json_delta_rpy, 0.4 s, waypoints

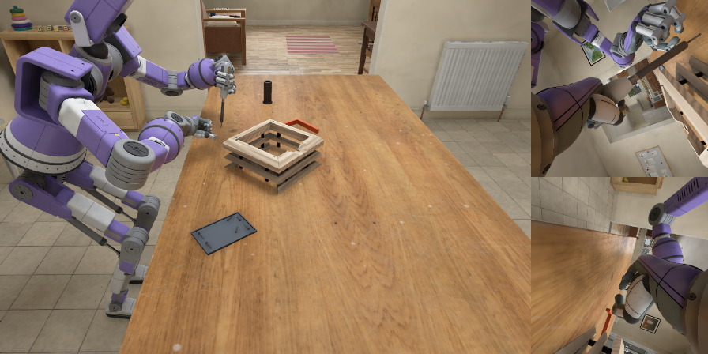R 450 48 64, 82 32 -47, -38 92 -4, 3, tips 17 33 107, 18 60 107, 6 44 74, -10 40 66. L 534 79 230, 71 -70 -5, 69 71 -15, 0, tips 34 -65 102, 20 -37 69, 6 -36 68, -10 -32 64. Base. Camera 604 -1086 638, 2 83 -56, 100 -2 1

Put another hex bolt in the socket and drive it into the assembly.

{"right": {"position": {"x": 42.2, "y": -55.8, "z": 50.9}, "rotation": {"roll": -4.5, "pitch": 9.5, "yaw": -18.2}, "grip": 0.03, "thumb": {"thumb_x": 0.7, "thumb_y": 0.6, "thumb_z": -0.3}, "index": {"index_x": 0.0, "index_y": -0.2, "index_z": -0.1}, "middle": {"middle_x": 0.4, "middle_y": 0.2, "middle_z": -0.3}, "ring": {"ring_x": 0.0, "ring_y": 0.0, "ring_z": 0.1}}, "left": {"position": {"x": 4.7, "y": 3.3, "z": 18.7}, "rotation": {"roll": 0.5, "pitch": -0.1, "yaw": 0.5}, "thumb": {"thumb_x": -1.7, "thumb_y": -5.4, "thumb_z": -3.8}, "index": {"index_x": 1.3, "index_y": -7.7, "index_z": -11.2}, "middle": {"middle_x": -0.2, "middle_y": -10.0, "middle_z": -10.6}, "ring": {"ring_x": -0.6, "ring_y": -11.1, "ring_z": -12.4}}}
